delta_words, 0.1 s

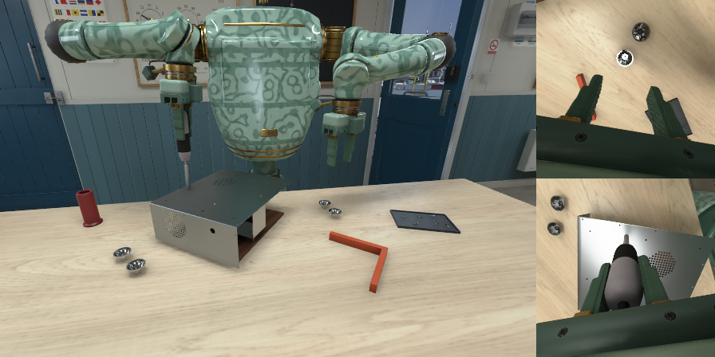R -207 108 609, -8 100 0, 9 0 100, 31. L 188 189 644, -2 100 4, 81 0 58, 54. Base. Camera 364, 0 35 94, 100 1 0

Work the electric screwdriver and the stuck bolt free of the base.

R right 1 down 1 near 1 tipnear 4 ccw 3 tipleft 1 close 31 L right 0 B500500500
